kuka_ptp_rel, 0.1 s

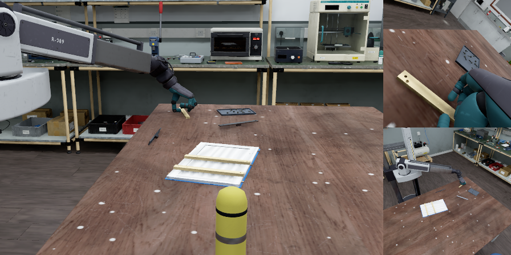R joints -66 77 295 -34 -56 64, 461 733 762, 0 -1 -100, 96 27 0, 10, tips 17 27 104, 18 68 105, 6 36 87, -8 32 78, -18 32 71. Torso joints 645. Base. Camera 653 -992 1165, -9 96 -26, 100 9 0

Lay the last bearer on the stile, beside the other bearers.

PTP_REL {A1 -0.01, A2 -0.11, A3 0.5, A4 -0.05, A5 0.08, A6 0.08}
GRIP(9.4)
